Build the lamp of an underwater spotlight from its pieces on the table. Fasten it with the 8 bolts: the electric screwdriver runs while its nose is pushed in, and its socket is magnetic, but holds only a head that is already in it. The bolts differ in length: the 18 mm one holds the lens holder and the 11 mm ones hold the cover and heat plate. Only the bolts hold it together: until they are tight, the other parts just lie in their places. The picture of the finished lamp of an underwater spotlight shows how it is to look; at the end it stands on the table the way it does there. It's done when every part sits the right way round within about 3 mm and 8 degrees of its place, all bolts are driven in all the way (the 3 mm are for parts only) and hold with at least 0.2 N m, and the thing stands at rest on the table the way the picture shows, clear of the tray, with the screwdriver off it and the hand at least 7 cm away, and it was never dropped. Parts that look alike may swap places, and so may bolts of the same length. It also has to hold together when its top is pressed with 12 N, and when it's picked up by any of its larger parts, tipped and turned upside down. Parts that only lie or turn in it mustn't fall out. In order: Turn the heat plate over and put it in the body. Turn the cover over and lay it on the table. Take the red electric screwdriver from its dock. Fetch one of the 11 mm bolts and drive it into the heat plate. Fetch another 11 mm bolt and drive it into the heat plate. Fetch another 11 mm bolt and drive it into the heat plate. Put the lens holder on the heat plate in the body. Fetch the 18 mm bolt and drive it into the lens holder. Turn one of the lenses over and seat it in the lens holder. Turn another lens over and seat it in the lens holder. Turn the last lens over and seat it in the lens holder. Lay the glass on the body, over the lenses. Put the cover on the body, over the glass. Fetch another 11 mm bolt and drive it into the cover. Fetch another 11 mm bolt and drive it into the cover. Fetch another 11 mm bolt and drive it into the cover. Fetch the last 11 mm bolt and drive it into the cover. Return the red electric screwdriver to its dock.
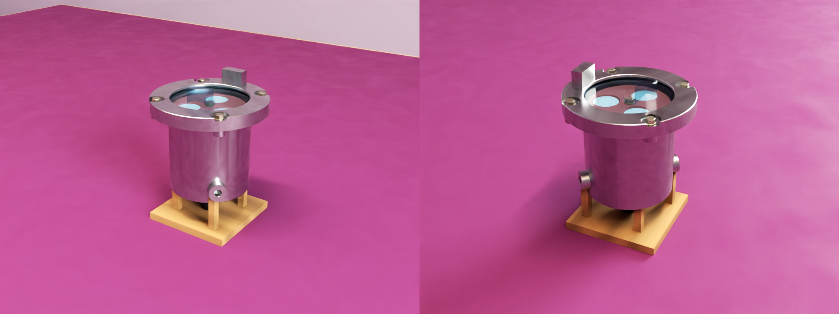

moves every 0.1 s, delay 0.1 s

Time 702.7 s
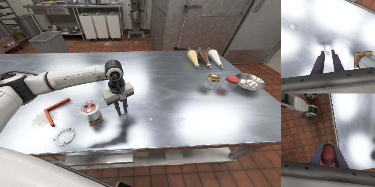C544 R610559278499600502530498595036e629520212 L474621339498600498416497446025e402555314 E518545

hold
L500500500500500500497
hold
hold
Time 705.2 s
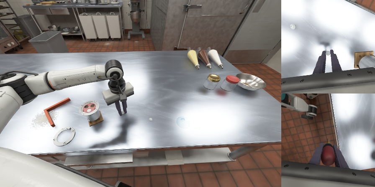C544 R610559278499600502530498595036e629520212 L474621339498600498416497446017e402555314 E518545

L498479500500499500500
L493468499500497500500
L489460498500496500500
L485456496500495500500
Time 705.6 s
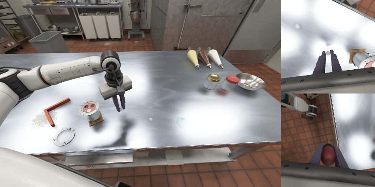C544 R610559278499600502530498595036e629520212 L472610338498600498417498444017e401551315 E518545

L481455496500493500500e485478494
L476456496500491500500
L470463495499489500500
L463477494499486500500
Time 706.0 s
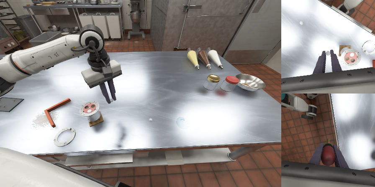C544 R610560278499600502530498595036e629520212 L463591337499600498425498434017e395543312 E518545

L456491493499485500500
L452504492499484501500
L456514493499486501500
L466522495500490500500
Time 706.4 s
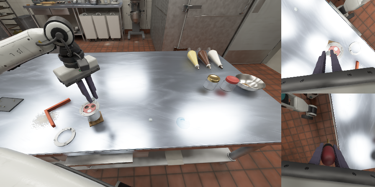C544 R610560278499600502530498595036e629520212 L443589334500600497442498419017e381540300 E518545

L477522497500494500500
L489516498
L497511500500499501500
L499507501
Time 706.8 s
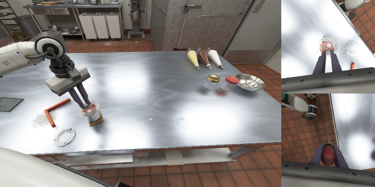C544 R610560278499600502530498595036e629520212 L435597333500600497448498414017e373540290 E518545

L500505500500500500500
hold
hold
hold
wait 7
